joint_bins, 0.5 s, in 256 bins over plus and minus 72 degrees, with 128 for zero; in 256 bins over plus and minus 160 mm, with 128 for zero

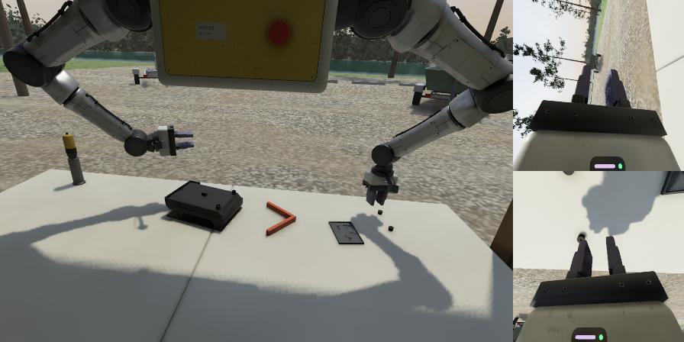R joints 37 66 -92 98 54 -46 32, 316 -414 823, -1 1 -100, -26 97 1, 26. L joints 29 70 -91 107 32 46 96, 317 250 995, 43 -90 0, 0 0 -100, 26. Torso joints 523. Base. Camera -574 -92 1287, 91 10 -40, 13 -99 3

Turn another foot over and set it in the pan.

126 123 128 111 136 137 115 70 128 128 128 128 128 128 128 70 128 128 128 128
